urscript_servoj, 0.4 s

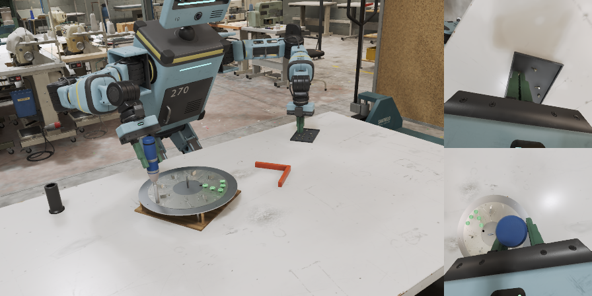R joints 117 75 -78 91 -99 69 -163, 594 -512 187, 50 0 -86, 0 -100 0, 34. L joints 125 56 -113 107 -94 70 166, 488 308 15, 1 0 -100, 91 41 1, 2. Torso joints 354. Base. Camera 1489 -1026 645, -69 60 -39, 67 74 -6
servoj([2.0440, 1.3071, -1.3691, 1.5862, -1.7353, 1.2060, -2.8452]) # right
rq_move(176) # right
servoj([2.1768, 0.9833, -1.9747, 1.8667, -1.6378, 1.2279, 2.8894]) # left
rq_move(251) # left
set_torso([0.354])
set_base([0.000, 0.000, 0.0000])

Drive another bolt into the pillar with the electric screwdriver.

servoj([2.0498, 1.3021, -1.3645, 1.5758, -1.7292, 1.2177, -2.8524]) # right
rq_move(255) # right
servoj([2.1754, 0.9841, -1.9753, 1.8667, -1.6387, 1.2258, 2.8889]) # left
rq_move(255) # left
set_base([0.000, 0.000, 0.0001])
